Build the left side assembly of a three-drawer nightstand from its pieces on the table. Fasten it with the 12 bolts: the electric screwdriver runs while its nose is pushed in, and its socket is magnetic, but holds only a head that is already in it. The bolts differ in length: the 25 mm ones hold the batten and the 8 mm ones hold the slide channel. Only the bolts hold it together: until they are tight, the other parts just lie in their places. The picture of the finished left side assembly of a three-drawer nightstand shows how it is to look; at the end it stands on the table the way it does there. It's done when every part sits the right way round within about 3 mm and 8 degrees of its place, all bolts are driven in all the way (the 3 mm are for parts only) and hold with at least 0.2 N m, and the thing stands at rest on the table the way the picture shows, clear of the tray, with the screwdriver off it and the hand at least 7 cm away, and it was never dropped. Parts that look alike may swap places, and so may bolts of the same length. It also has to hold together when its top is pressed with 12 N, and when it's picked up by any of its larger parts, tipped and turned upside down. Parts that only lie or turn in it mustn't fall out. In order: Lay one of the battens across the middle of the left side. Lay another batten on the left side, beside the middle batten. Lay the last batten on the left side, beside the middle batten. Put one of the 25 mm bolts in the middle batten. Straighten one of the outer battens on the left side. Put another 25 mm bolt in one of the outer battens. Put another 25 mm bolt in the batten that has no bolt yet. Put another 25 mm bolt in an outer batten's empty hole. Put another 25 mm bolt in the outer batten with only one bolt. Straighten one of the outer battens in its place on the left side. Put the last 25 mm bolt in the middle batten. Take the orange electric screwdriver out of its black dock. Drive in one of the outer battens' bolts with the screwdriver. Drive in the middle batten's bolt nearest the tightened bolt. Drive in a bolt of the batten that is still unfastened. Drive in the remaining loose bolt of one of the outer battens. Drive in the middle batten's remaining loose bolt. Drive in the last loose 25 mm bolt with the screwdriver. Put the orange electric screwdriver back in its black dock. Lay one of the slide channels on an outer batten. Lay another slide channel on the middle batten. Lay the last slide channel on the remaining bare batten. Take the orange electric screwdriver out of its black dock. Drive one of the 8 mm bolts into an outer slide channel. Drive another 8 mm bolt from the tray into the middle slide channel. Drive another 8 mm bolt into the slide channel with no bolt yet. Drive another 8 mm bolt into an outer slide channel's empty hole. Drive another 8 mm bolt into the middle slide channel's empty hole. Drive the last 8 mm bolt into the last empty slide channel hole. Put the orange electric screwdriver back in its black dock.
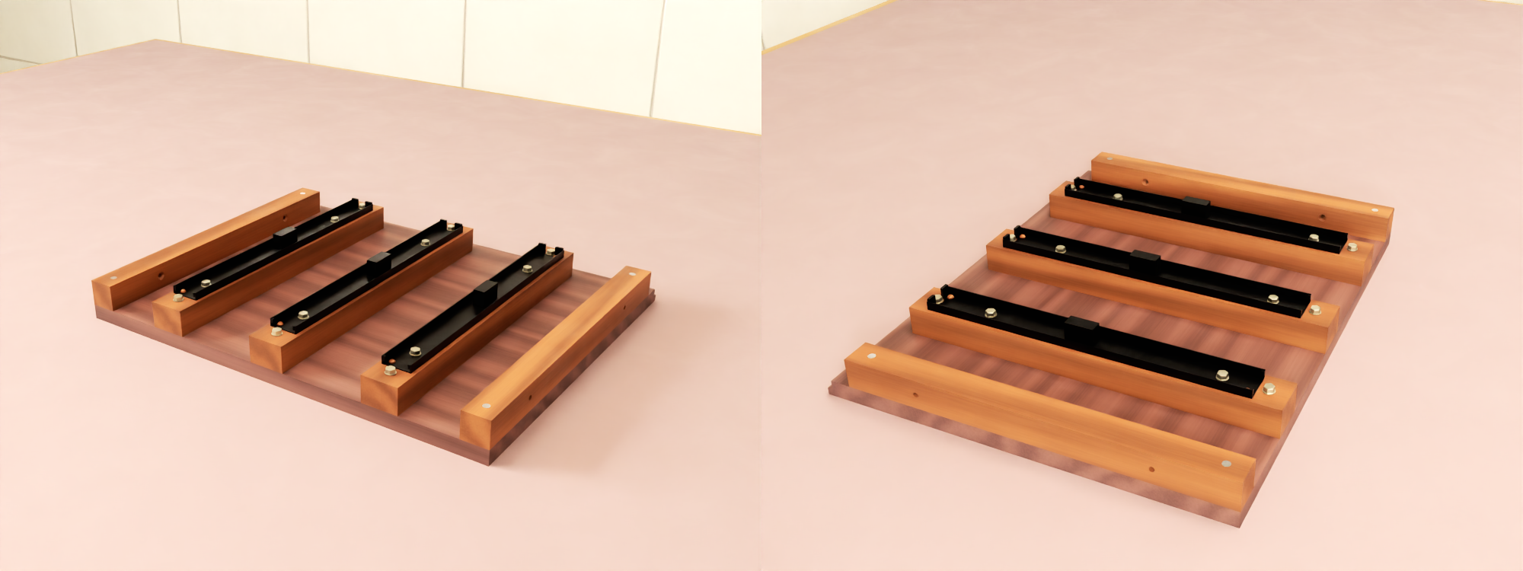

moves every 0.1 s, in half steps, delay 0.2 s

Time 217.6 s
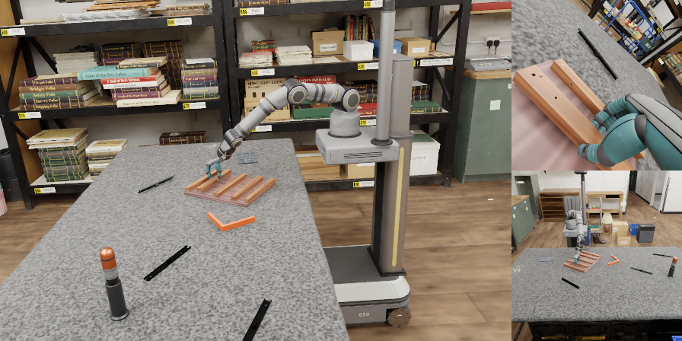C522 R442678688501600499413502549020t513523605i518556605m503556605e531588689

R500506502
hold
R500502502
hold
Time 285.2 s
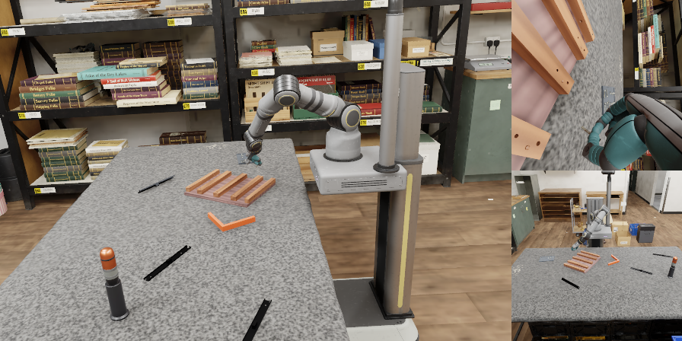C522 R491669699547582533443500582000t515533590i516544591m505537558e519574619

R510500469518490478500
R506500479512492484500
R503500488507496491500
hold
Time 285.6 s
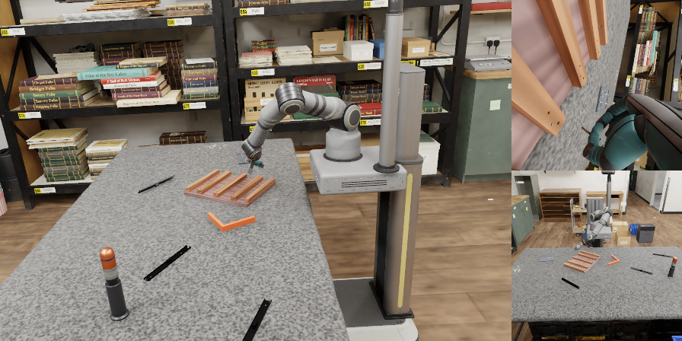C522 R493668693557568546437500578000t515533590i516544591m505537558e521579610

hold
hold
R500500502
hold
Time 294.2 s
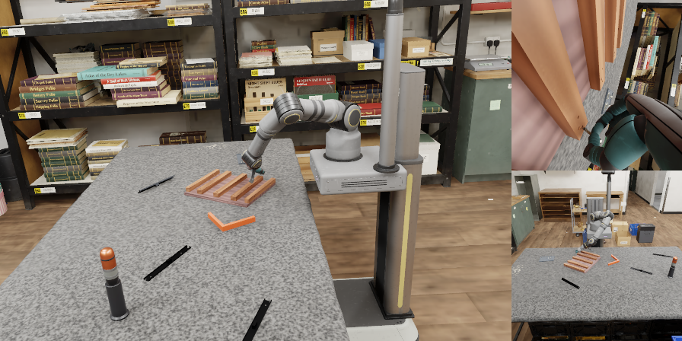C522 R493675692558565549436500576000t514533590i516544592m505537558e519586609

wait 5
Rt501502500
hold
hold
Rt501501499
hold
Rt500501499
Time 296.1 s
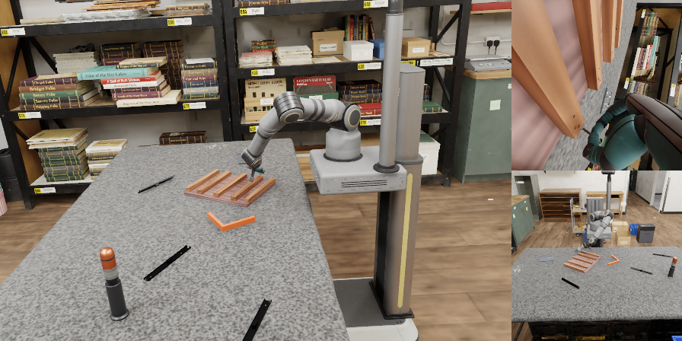C522 R493674692558565549436500576000t515533590i516544592m505537558e519586609

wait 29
R498500500
R498500498
R498502498
R498504496
R498506496
hold
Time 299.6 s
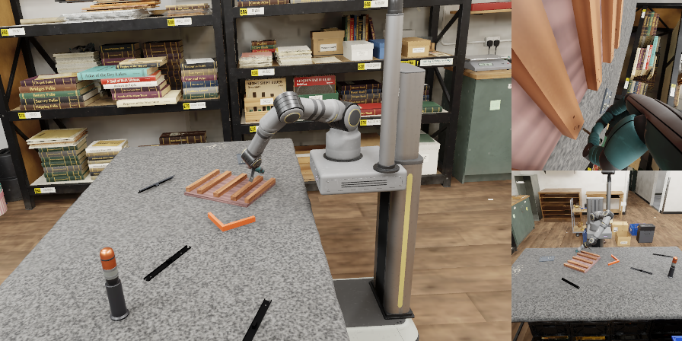C522 R492674691558565549436500576000t515533590i516544592m505537558e519585609

R498504500
R498504500
R500504502
hold
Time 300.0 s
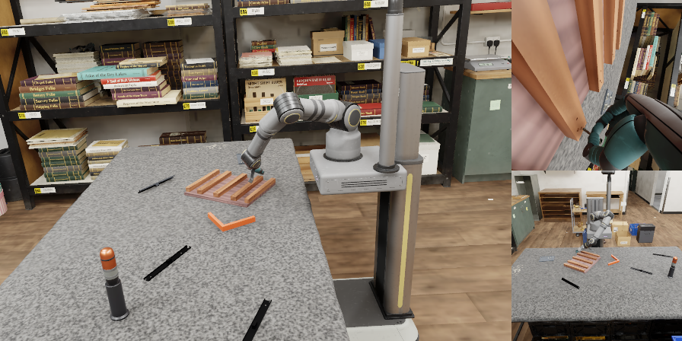C522 R492675691558565549436500576000t515533590i516544592m505537558e519586609

hold
R500502500
hold
hold
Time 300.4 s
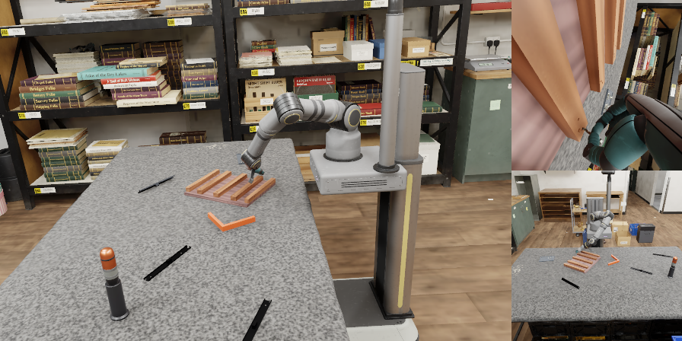C522 R492675691558565549436500576000t515533590i516544592m505537558e519586609

hold
hold
hold
hold
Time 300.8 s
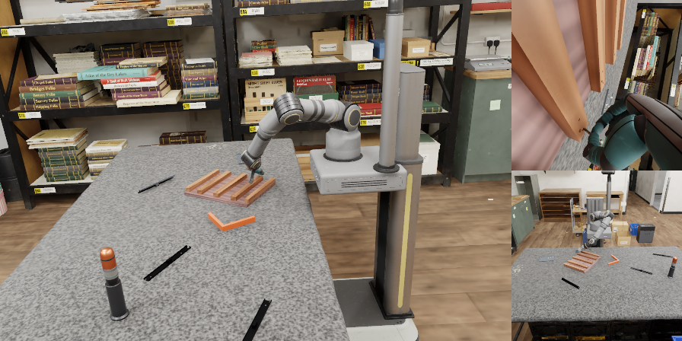C522 R492676691558565549436500576000t515533590i516544591m505537558e519587609

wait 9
R500498502
R500498504
R500494504
R500490504
R500490502
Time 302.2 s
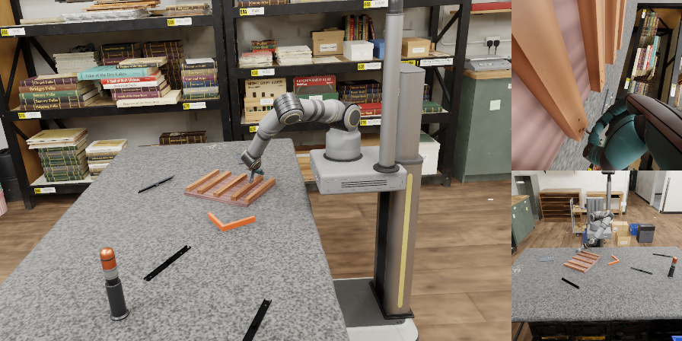C522 R492675691558565549436500576000t515533590i516544591m505537558e519586609

R500490502
hold
hold
hold
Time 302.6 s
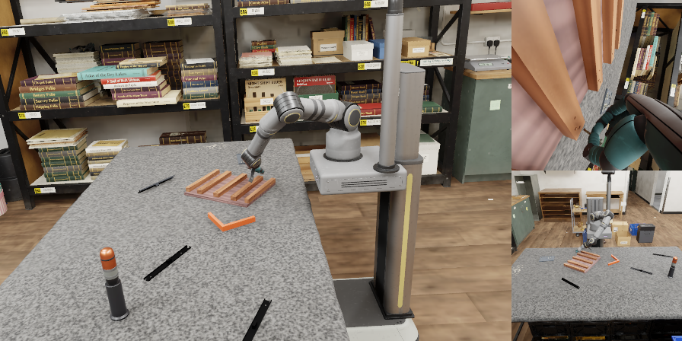C522 R492674691558565549436500576000t515533590i516544591m505537558e519585609

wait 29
R500500502
R500502502
R500506504
R500508504
R500508504
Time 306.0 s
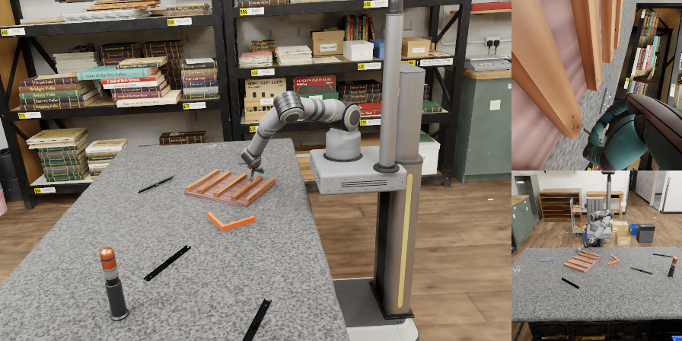C522 R492674691558565549436500576000t515533590i516544591m505537558e519585609

R500508502
R500508502
hold
R498506502
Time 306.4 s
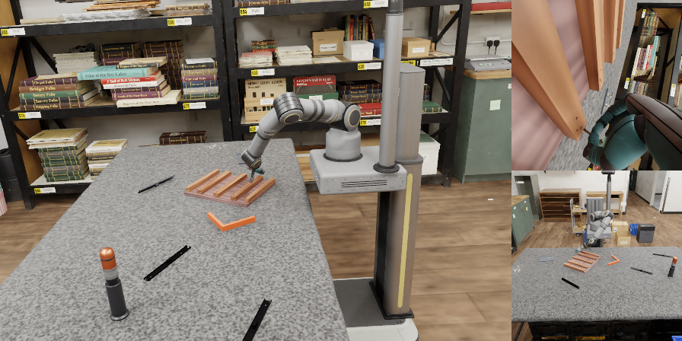C522 R493675692558565549436500576000t515533590i516544591m505537558e519586609

R498504500
hold
hold
Rt500501500
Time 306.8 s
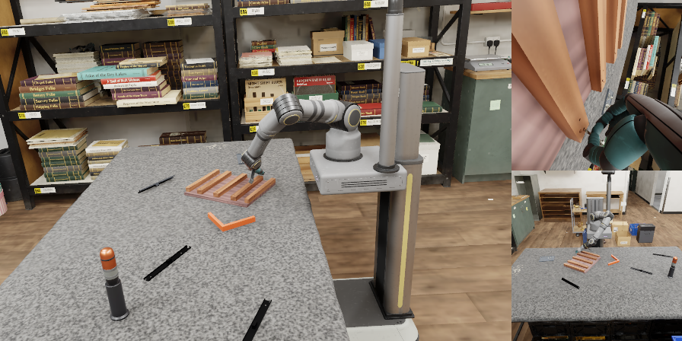C522 R492676692558565549436500576000t515533590i516544591m505537558e518587609

hold
hold
hold
hold
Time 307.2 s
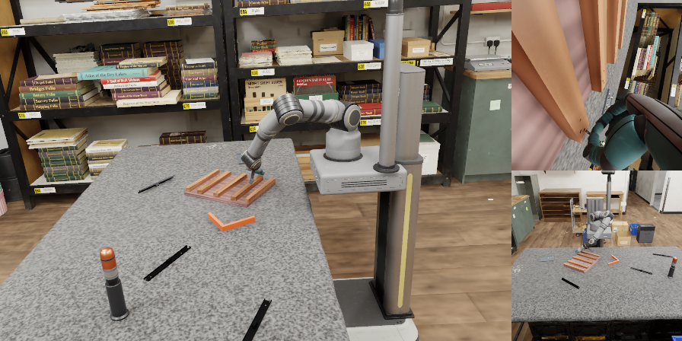C522 R492676692558565549436500576000t515533590i516544591m505537558e518587609

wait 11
R500502500
Rt500502499
R500502498
R498502498
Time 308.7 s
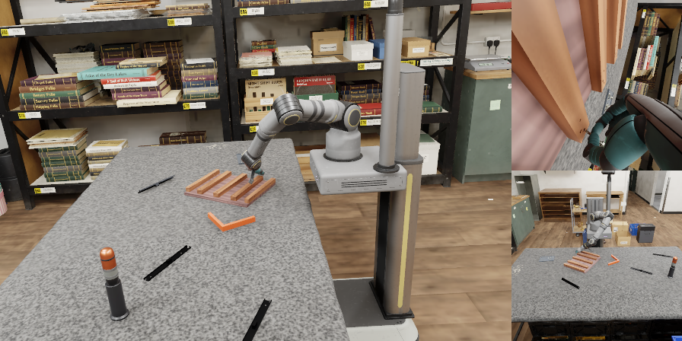C522 R492676692558565549436500576000t515533591i516544591m505537558e518587609

R498502496
hold
hold
hold
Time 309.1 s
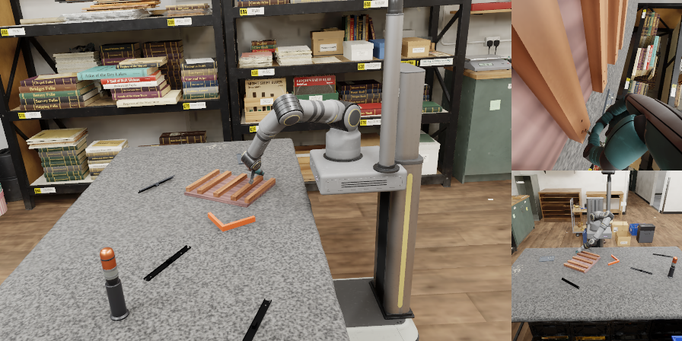C522 R492677691558565549436500576000t514533590i516544591m505537558e518587609

hold
hold
hold
hold
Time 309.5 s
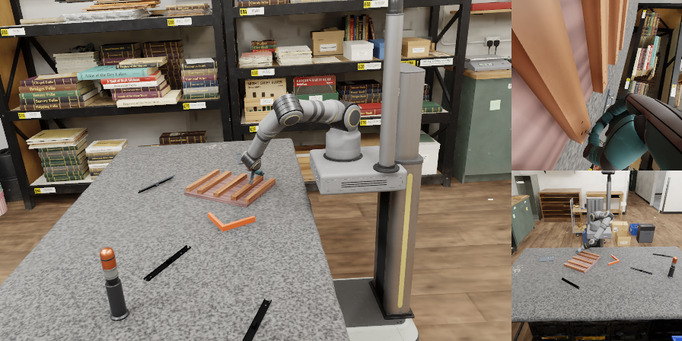C522 R492677691558565549436500576000t514533590i516544591m505537558e518588609

hold
hold
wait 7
R500498502
R500496502
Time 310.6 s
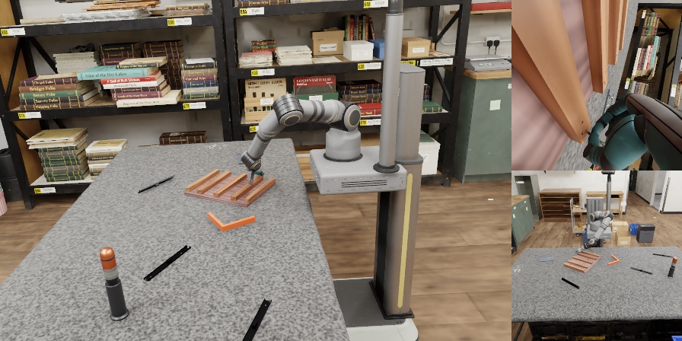C522 R492677691558565549436500576000t514533590i516544591m505537558e518588609

R502494504
R502492504
R502488504
R500488504
